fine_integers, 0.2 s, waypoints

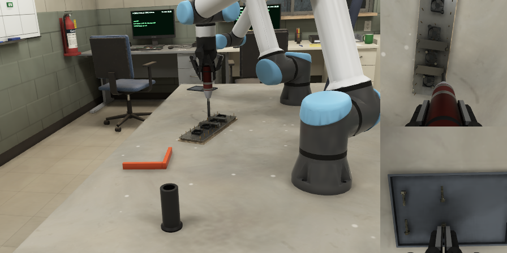R 531 -730 28, 0 -1 -100, 92 -40 0, 2. L 427 -86 195, 0 -1 -100, 98 -17 0, 36. Camera 209 1367 463, 19 -93 -31, -98 -18 -5
53121,-73007,2819,26236,17146,-149,215,42733,-8586,19532,24053,20165,-116,3601

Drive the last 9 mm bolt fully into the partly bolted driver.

53121,-73003,2673,26246,17260,-299,115,42733,-8585,18932,24011,20233,-42,2668
